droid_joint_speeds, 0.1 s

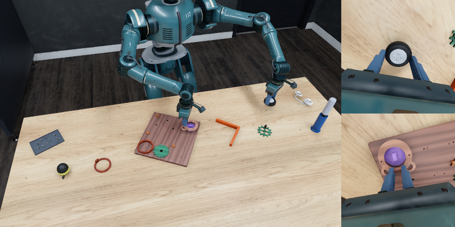R joints 85 27 -102 78 -92 75 2, 527 -134 46, 0 0 -100, 77 -64 0, 17. L joints 95 40 -120 60 -72 69 -142, 575 361 66, 0 0 -100, 39 -92 0, 59. Torso joints 348. Base. Camera 1339 -556 1044, -64 27 -72, 39 92 -1

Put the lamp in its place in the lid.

[0.00, 0.00, 0.00, 0.00, 0.00, 0.00, 0.00, 1.00, 0.00, 0.00, 0.00, 0.00, 0.00, 0.00, 0.00, 0.55, 0.000, 0.000, 0.000, 0.00]
